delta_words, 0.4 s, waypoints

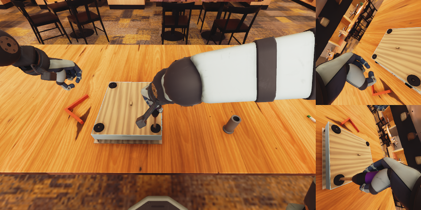R -13 357 292, 16 98 11, -57 0 82, 22, tips 5 13 103, 18 49 106, 4 46 106, -11 40 102. L -269 306 341, 0 100 0, -26 0 -96, 4, tips 14 -28 90, 15 -52 92, 6 -37 62, -8 -34 55. Base. Head 0 50. Camera 557, 0 77 64, 100 0 0

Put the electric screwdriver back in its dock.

R left 1 up 2 tipaway 0 close 15t503521496i499488495m500493496r500500500 L right 0 close 1t500500500m500500500r500500500 B500500500
